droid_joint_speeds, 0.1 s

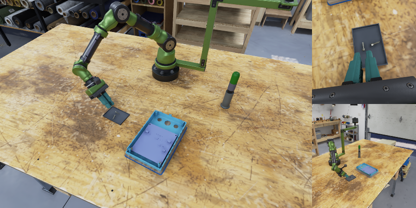R joints 42 45 5 90 10 82 19, 398 -159 807, 11 63 -77, 98 -17 0, 12. Camera 924 304 1481, -65 -26 -72, -36 93 -2

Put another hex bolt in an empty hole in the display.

[0.09, 0.14, 0.09, -0.05, 0.04, 0.17, -0.12, 0.87]
